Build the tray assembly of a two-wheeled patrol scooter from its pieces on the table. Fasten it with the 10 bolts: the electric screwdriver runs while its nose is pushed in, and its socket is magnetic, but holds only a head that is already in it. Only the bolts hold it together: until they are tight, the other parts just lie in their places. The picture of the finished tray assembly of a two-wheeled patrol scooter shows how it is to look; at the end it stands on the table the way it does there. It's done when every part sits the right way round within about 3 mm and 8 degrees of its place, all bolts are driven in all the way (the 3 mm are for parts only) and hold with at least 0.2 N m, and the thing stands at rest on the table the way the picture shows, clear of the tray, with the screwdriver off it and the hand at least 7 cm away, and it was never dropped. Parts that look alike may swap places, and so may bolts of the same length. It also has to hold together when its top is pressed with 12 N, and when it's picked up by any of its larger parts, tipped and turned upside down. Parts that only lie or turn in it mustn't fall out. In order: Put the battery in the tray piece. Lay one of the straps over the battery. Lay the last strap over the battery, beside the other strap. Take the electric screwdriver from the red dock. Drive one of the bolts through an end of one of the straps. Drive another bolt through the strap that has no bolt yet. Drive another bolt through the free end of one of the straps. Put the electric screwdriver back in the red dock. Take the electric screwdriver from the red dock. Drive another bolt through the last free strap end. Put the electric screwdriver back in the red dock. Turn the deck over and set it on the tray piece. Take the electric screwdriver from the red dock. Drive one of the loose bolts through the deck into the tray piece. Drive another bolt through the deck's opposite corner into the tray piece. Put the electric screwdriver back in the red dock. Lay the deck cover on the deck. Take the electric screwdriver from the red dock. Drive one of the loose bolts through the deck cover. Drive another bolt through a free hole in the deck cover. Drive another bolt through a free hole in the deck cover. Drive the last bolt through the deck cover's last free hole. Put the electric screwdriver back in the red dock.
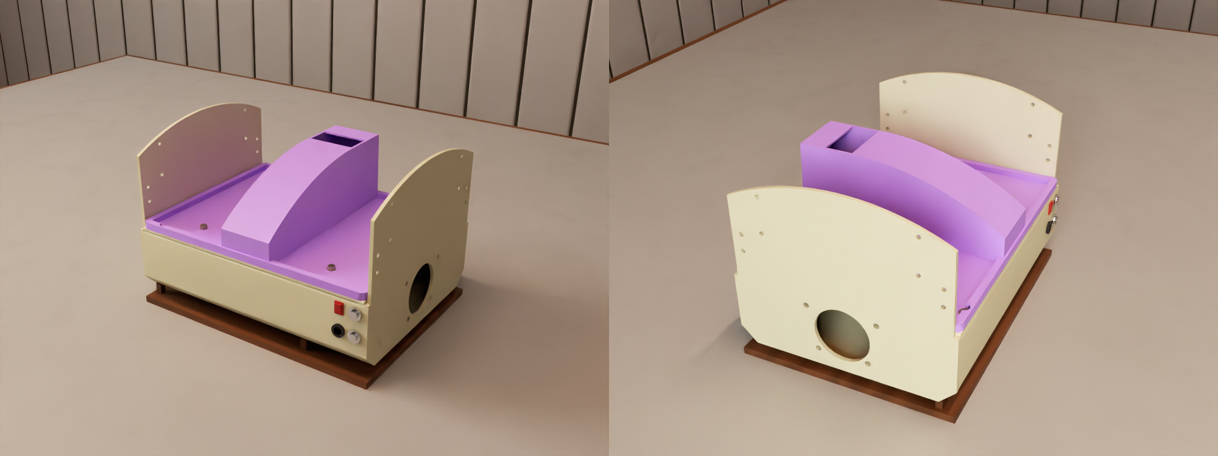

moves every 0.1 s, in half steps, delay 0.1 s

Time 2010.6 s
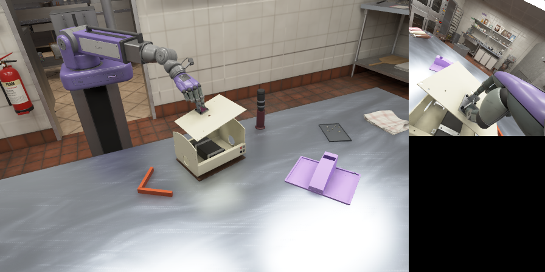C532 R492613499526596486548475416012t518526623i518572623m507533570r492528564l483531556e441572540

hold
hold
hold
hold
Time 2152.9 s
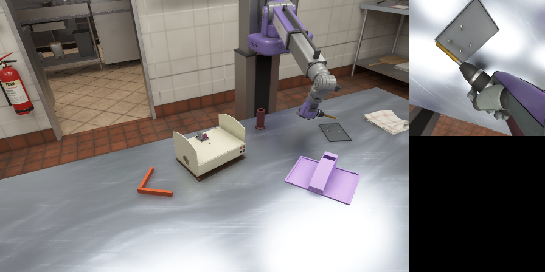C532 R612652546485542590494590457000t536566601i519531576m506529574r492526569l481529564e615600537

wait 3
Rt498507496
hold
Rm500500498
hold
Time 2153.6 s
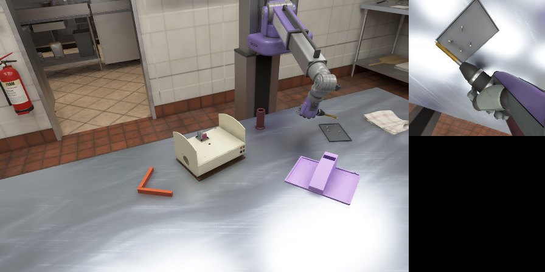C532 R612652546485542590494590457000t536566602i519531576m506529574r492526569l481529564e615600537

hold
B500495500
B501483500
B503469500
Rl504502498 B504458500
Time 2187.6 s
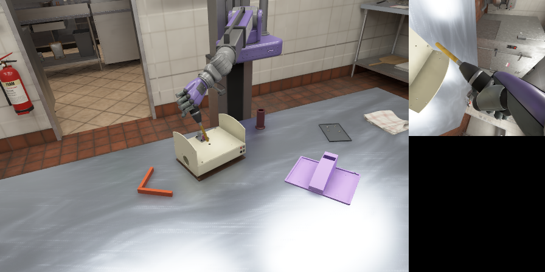C532 R473609480421560506490497401000t536565602i519531576m505529574r492526568l481529565e519574531

R515532588478538453500
R523534585479538452500
R528536583479538452500
R538536582481540451500
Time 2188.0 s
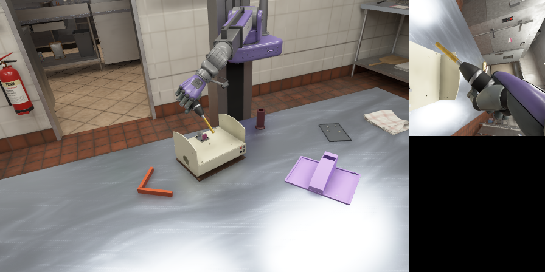C532 R477617497447584511463489408000t536565602i519531576m505529574r492526568l481529565e518574544

R548536579481540451500
R557534576483540451500
R565532573485540450500l504501498
R573526570487540449500
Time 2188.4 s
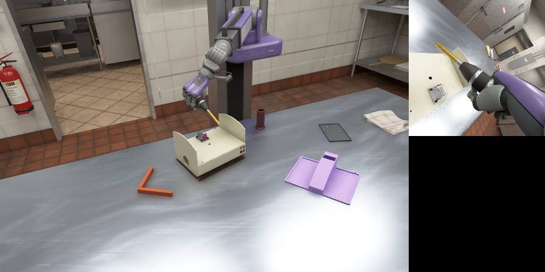C532 R488625512479597509437494423000t536565602i519531576m505529574r492526568l481529565e521575557

R578520567487540449500
R583516558490540451500
R587514551491542450500
R588512536493540449500
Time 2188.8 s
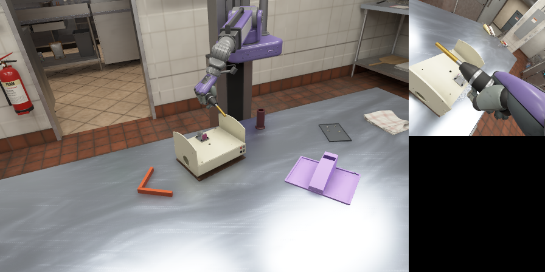C532 R505630524514599501419512443000t536565602i519531576m505529574r492526568l481529564e526575568

R591510524495540449500
R591508511500540449500
R590504503502540451500
R592498496504540450500
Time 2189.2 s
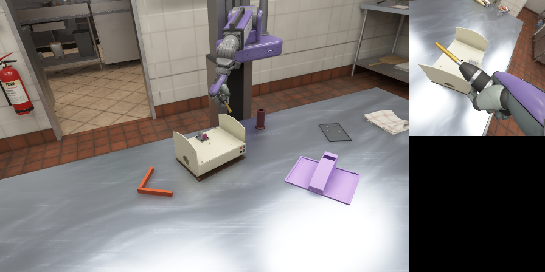C532 R524632528545588489414540467000t536565602i519531576m505529574r492526568l481529564e531575570

R592490496506540449500
R590482497509540451500l503501498
R589476499510538450500l504501498
R585470501515538451500r499503485
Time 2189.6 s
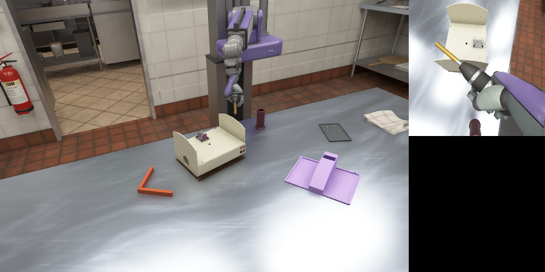C532 R543629527568570476427568492000t536565602i519531576m505529574r492526568l481529564e536574569

R580468500517536452500l504501498
R575464502520536453500
R569462504522536452500m501501498
R559458505524534454500
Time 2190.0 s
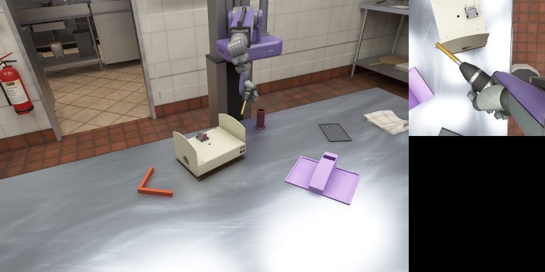C532 R559622527579549463455587518000t536565602i519531576m505529574r492526568l481529564e539572568

R553456505526534453500
R545454508529532454500
R540454512533530455500
R530456515536528456500m500500497
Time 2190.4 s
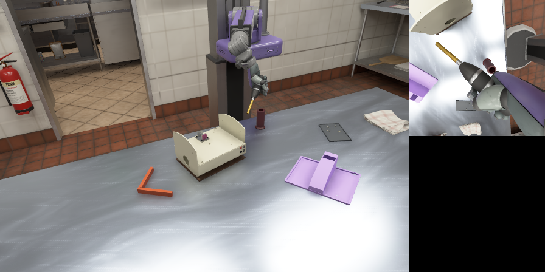C532 R569614528581531451491590542000t536565602i519531576m506529574r492526568l481529564e538571568

R522460516538526457500
R515466520541526459500
R510472522543522460500
R506478523543520460500m499500498
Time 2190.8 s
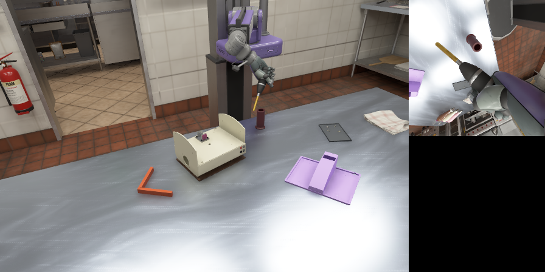C532 R574606531578522442526574563000t536565602i519531576m506529574r492526568l481529564e535571569

R501484523545518459500
R499494522545514464500
R497502516542512469500m500499498
R497506510532508476500
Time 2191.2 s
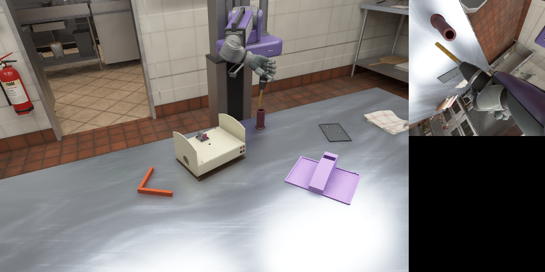C532 R574604535576519438551542576000t536565602i519531576m505529574r492526568l481529564e530577570

R497506503522504484500
R496504501512502492500
hold
hold
